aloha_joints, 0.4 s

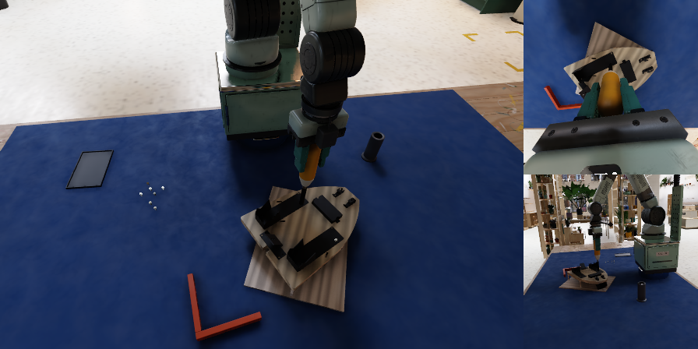R joints -10 23 1 128 0 29 0, 364 40 218, 1 0 -100, -19 98 0, 35. Camera 740 -129 633, -65 12 -75, 16 99 2
[-0.178, 0.394, 0.012, 2.226, -0.003, 0.515, 0.005, 0.37]

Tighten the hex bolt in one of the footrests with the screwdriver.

[-0.177, 0.402, 0.012, 2.228, -0.002, 0.504, 0.004, 0.00]
